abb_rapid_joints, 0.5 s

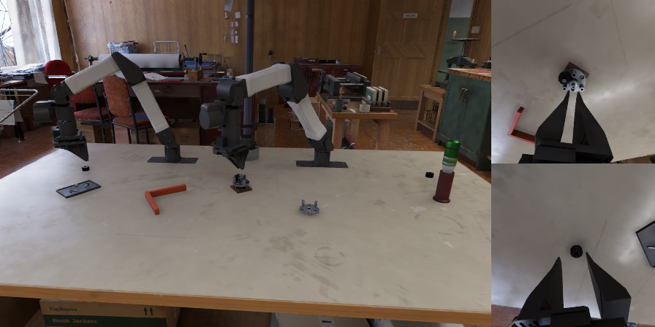R joints -66 22 94 64 89 -4, 188 -593 52, 2 1 -100, 88 47 2, 44. L joints 48 38 62 79 90 10, 320 4 83, 1 -1 -100, 61 79 0, 14. Camera 1361 104 476, -94 -8 -35, -8 100 0
T_ROB_R: MoveAbsJ [-66.5,21.8,94.3,64.2,88.7,-4.2], vmax, fine, tool0;
T_ROB_R: g_MoveTo 44.0;
T_ROB_L: MoveAbsJ [47.7,38.0,62.4,78.9,90.4,10.4], vmax, fine, tool0;
T_ROB_L: g_MoveTo 13.6;

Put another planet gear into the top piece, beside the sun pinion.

T_ROB_L: MoveAbsJ [47.8,38.0,61.9,79.5,90.4,10.4], vmax, fine, tool0;
